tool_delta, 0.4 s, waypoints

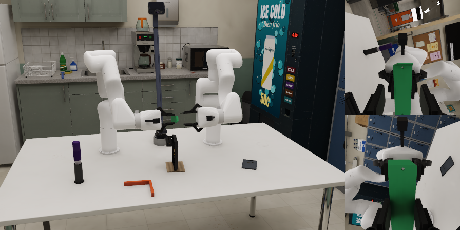R -13 497 1622, 98 0 21, 5 97 -25, 32. L 79 488 1606, -97 0 -23, -6 -97 25, 48. Camera 785, 0 28 96, 100 0 0

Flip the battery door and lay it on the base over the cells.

R491506495481496505490 L502512462509499481461
